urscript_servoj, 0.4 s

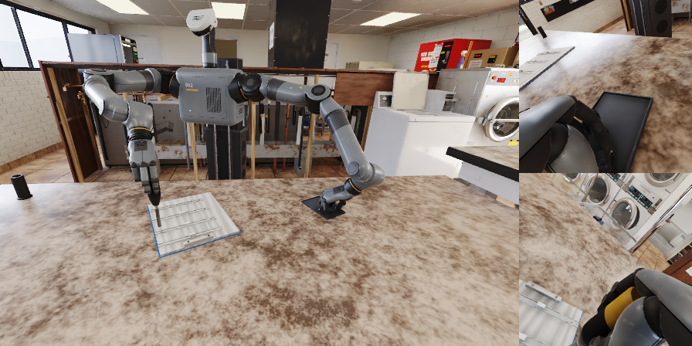R joints 83 40 -82 80 -106 44 -149, 611 65 933, 2 4 -100, 83 56 4, 27, tips 17 27 123, 26 70 124, 6 70 124, -14 42 56. L joints 29 86 -68 59 139 -83 -118, 296 598 762, -26 2 -97, -7 100 4, 0, tips 17 -39 107, 24 -51 109, 6 -44 70, -13 -41 62. Torso joints 642. Base. Camera 1150 526 1245, -90 -23 -38, -26 97 2
servoj([1.4530, 0.6959, -1.4310, 1.3921, -1.8473, 0.7662, -2.5977]) # right
rq_move(184) # right
set_thumb([0.017, 0.027, 0.123]) # right
set_index([0.026, 0.070, 0.124]) # right
set_middle([0.006, 0.070, 0.124]) # right
set_ring([-0.014, 0.042, 0.056]) # right
servoj([0.5049, 1.4980, -1.1931, 1.0356, 2.4202, -1.4475, -2.0594]) # left
rq_move(255) # left
set_thumb([0.017, -0.039, 0.107]) # left
set_index([0.024, -0.051, 0.109]) # left
set_middle([0.006, -0.044, 0.070]) # left
set_ring([-0.013, -0.041, 0.062]) # left
set_torso([0.642])
set_base([0.000, 0.000, 0.0000])

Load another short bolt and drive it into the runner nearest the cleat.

servoj([1.4829, 0.6893, -1.4338, 1.4326, -1.8908, 0.8061, -2.4899]) # right
rq_move(225) # right
set_thumb([0.022, 0.061, 0.109]) # right
set_index([0.026, 0.054, 0.120]) # right
set_middle([0.005, 0.054, 0.118]) # right
set_ring([-0.013, 0.042, 0.056]) # right
servoj([0.5760, 1.5650, -1.1812, 1.1539, 2.3206, -1.5250, -2.0021]) # left
set_thumb([0.017, -0.041, 0.107]) # left
set_index([0.024, -0.049, 0.108]) # left
set_middle([0.006, -0.044, 0.071]) # left
